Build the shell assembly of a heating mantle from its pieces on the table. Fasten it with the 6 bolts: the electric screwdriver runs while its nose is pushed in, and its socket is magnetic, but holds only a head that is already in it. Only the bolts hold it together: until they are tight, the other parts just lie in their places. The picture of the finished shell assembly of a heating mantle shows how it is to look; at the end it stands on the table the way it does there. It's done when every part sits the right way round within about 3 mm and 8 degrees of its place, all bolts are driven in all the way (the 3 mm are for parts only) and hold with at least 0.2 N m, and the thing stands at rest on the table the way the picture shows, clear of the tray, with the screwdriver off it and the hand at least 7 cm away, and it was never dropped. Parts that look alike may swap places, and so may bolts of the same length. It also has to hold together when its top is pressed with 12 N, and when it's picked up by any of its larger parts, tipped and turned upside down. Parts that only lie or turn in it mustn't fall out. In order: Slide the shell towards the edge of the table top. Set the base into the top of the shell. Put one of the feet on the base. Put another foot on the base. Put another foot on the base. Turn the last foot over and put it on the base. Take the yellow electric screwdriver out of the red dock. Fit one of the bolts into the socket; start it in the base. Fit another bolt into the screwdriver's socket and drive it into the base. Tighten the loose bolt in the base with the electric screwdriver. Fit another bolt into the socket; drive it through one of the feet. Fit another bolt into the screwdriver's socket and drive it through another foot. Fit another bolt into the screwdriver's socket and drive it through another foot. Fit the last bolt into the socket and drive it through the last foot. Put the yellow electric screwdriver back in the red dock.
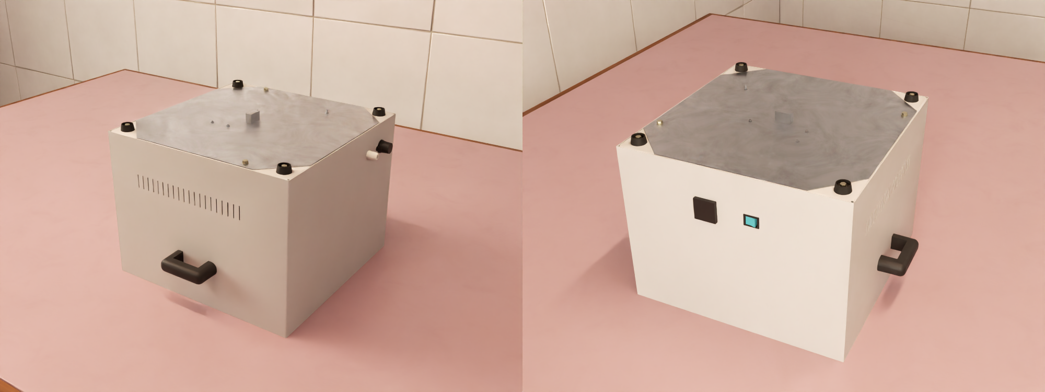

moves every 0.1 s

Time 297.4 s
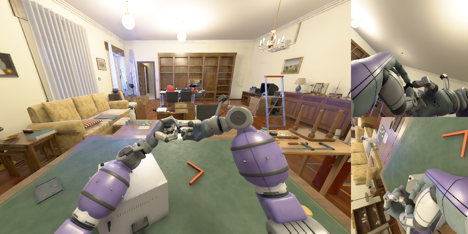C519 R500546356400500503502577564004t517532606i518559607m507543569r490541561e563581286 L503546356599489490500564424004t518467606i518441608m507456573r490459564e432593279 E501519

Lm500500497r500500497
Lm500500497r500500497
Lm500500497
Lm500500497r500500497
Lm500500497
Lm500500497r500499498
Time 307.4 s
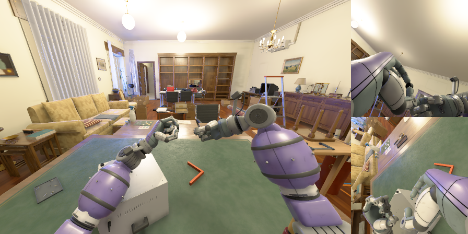C519 R517550354404529501518556581015t517526606i517568608m507543574r490540566e575578283 L503546356599489490500564424004t518467606i518441608m507455564r490458557e432593279 E501519

R512505497512497485500
R512505496511496485500 Li501505498
R512506496510496486500
R512506496510496485500
R513507496510496485500
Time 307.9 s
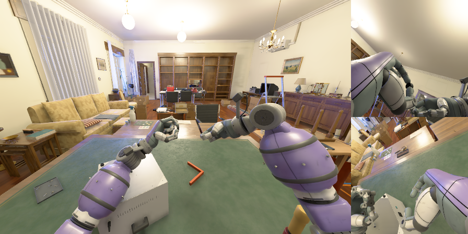C519 R524554352415553504524532591015t517526606i517568608m507543574r490540566e582576280 L503546356599489490500564424004t518467606i519441608m507455564r490458557e432593279 E501519

R513506496510496485500
R513507496509495484500
R513507496509495484500
R514507496508495485500
R515507495508495484500
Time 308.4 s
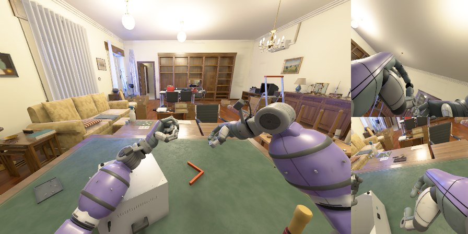C519 R531559349433574507522510597015t517526606i517568608m507543574r490540566e589574277 L503546356599489490500564424004t518467606i519441608m507455564r490458557e432593279 E501519

R514506494508494484500
R515507495507494484500
R515507495506495484500
R516507494507495483500 Lt501498499
R516507494506494484500
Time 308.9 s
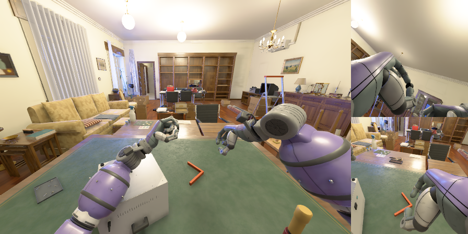C519 R540563346457590513512492599015t517526606i517568608m507543574r490540566e595572273 L503546356599489490500564424004t518467606i519441608m507455564r490458557e432593279 E501519

R517508494505493484500
R516508494505494483500
R516507493505494483500
R516507493504493484500
R517507492504493483500
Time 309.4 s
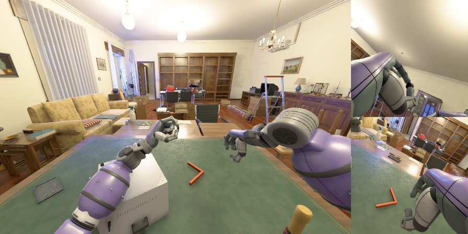C519 R550567343484597517496482598015t517526606i517568608m507543574r490540566e602569268 L503546356599489490500564424004t519467606i519441608m507455564r490458557e432593279 E501519

R517507493504494484500
R514506494503495487500
R509504496502496491500 Lt499498498
R504501498501498495500
R501500500
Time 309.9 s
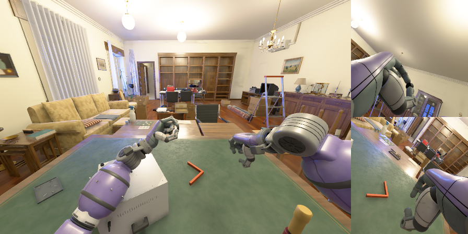C519 R556569341500598521486479597015t517526606i517568608m507543574r490540566e606567264 L503546356599489490500564424004t518467606i519441608m507455564r490458557e432593279 E501519

hold
hold
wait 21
E501504
E507523
E516552
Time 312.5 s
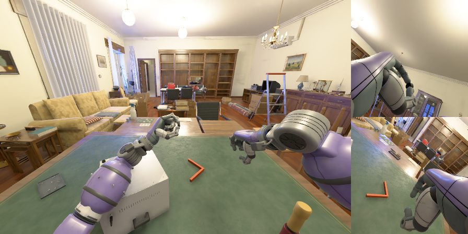C521 R557568340500598521487480597015t517526606i517568608m507543574r490540566e607566262 L505545356599489489499564424004t518467606i519441608m507455564r490458557e432592280 E502521

E524577
E526584
E520565
hold
hold
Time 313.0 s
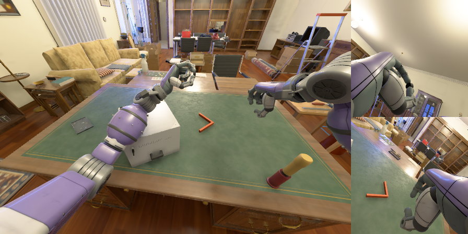C541 R569561336502598520498480598015t517526606i517568608m507543574r490540566e610559253 L518538357597489479491564424004t518467606i519441608m507455564r490458557e438585289 E508541

hold
hold
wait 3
Lt500498499
hold
hold
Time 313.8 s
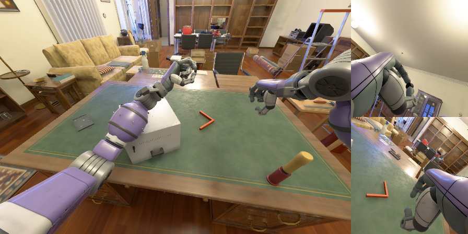C541 R569561336502598520498480598015t517526606i517568608m507543574r490540566e610559253 L519538357597489478490564424004t518467606i519441608m507455564r490458557e438584289 E508541

L500500499
L503503495501502503500
L506505489502505507500
L509506483504507511500
L511508479504508514500
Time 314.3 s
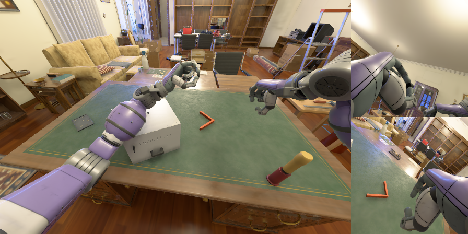C541 R569561336502598520498480598015t517526606i517568608m507543574r490540566e610559253 L522541351596501471477566428004t518467606i519441608m507455564r490458557e435583290 E508541

L512509478504509516500
L512509479504509516500
L510511480504508516500
L508513481504507516500
L507513483504506517500
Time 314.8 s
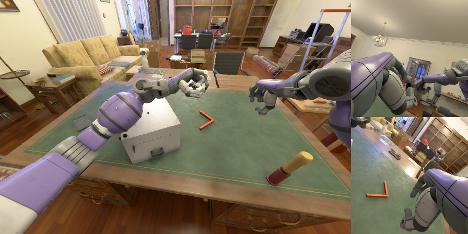C541 R569561336502598520498480598015t517526606i517568608m507543574r490540566e610559253 L526548340586530459449560438004t518467606i519441608m507455564r490458557e427574294 E508541

L505514485503505518500e486476510
L503516488503504518500
L501517489503503518500
L499518491502502518500
L497518492502500519500
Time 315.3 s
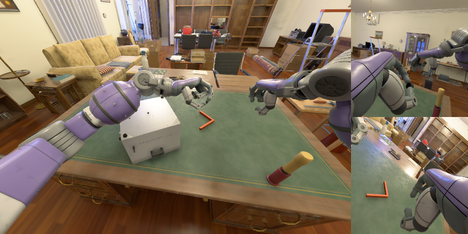C541 R569561336502598520498480598015t517526606i517568608m507543574r490540566e610559253 L527558334569558457429542443004t518467606i519441608m507455564r490458557e421563298 E508541

L495518494502499519500
L493517496502498519500
L491516499502496518500e491476505
L491514500503495517500
L489514502503494517500
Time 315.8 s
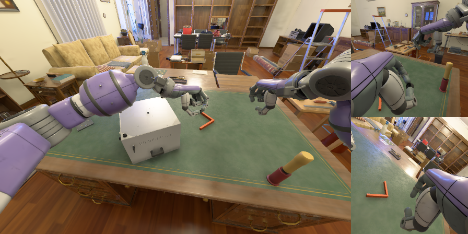C541 R569561336502598520498480598015t517526606i517568608m507543574r490540566e610559253 L522567333549579463423520440004t518467606i519441608m507455564r490458557e417551301 E508541

L488513504503493517500
L486512506503492516500
L485510507503491516500
L484509507504490515500
L483507508505489514500
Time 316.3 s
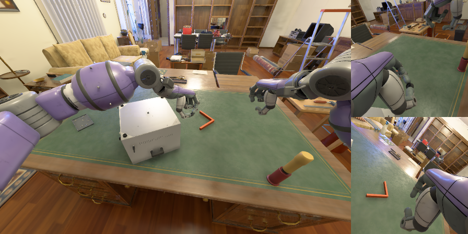C541 R569561336502598520498480598015t517526606i517568608m507543574r490540566e610559253 L513573336530592475430503428004t518467606i519441608m507455564r490458557e415543302 E508541

L482506509505488513500
L481504510505487513500
L481502510505487512500e498486500
L481501511506487511500
L481501511507486510500
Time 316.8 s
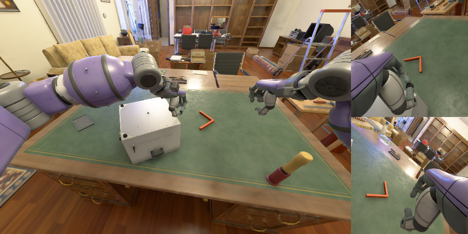C541 R569561336502598521498480598015t517526606i517568608m507543574r490540566e610559253 L503575343513599490450498414004t518467606i519441608m507455564r490458557e413537302 E508541

L481504511507486510500
L481508511506487510500
L483515510505488509500
L489522506504492506500
L496524502
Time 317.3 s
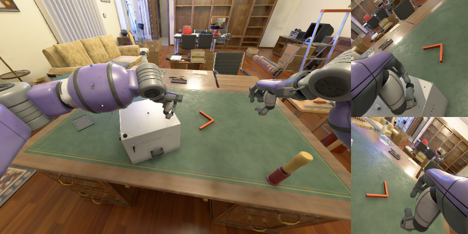C541 R569561336502598520498480598015t517526606i517568608m507543574r490540566e610559253 L494583348500600500468501405004t518467606i519441608m507455564r490458557e414538302 E508541

L499516500
L500506500
hold
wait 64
L501501500
L506504500e505498503
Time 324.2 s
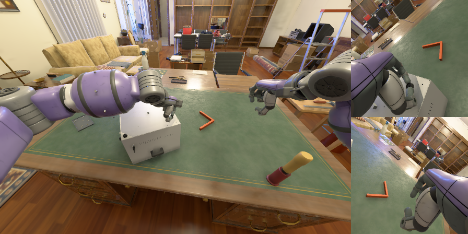C541 R569561336502598520498480598015t517526606i517568608m507543574r490540566e610559253 L494585348500600501468501405004t518467606i519441608m507455564r490458557e414540302 E508541

L511508500
L512510500500499500500
L509511500
L506511500
L503509500
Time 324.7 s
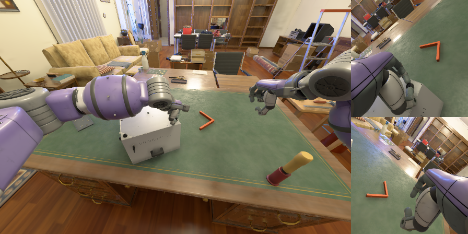C541 R569561336502598520498480598015t517526606i517568608m507543574r490540566e610559253 L499590348500600501469501405004t518467606i519441608m507455564r490458557e418541304 E508541

hold
L500502500
hold
L500500500
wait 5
L500501500
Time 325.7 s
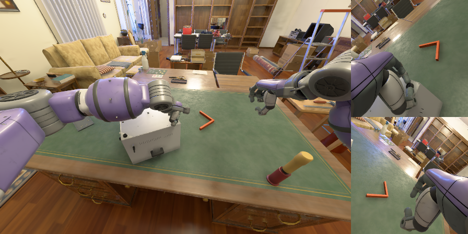C541 R569561336502598520498480598015t517526606i517568608m507543574r490540566e610559253 L500591348500600501468501405004t518467606i519441608m507455564r490458557e419542304 E508541

hold
hold
L500501500
hold
L500501500
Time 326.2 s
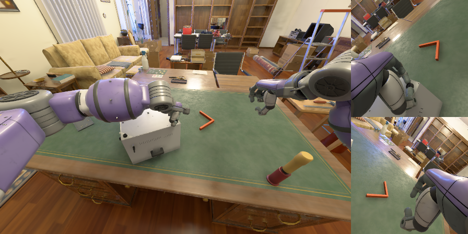C541 R569561336502598520498480598015t517526606i517568608m507543574r490540566e610559253 L500592348500600501468501405004t518467606i519441608m507455564r490458557e419542303 E508541

L500501500
hold
hold
hold
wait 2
Le502527495
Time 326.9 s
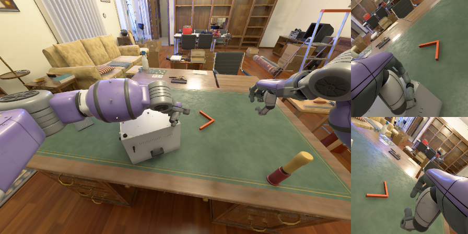C541 R569561336502598520498480598015t517526606i517568608m507543574r490540566e610559253 L500592348500600501468501405004t518467606i519441608m507455564r490458557e419543303 E508541

hold
L499502500499500500500
hold
hold
L500501500
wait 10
Lt499497498
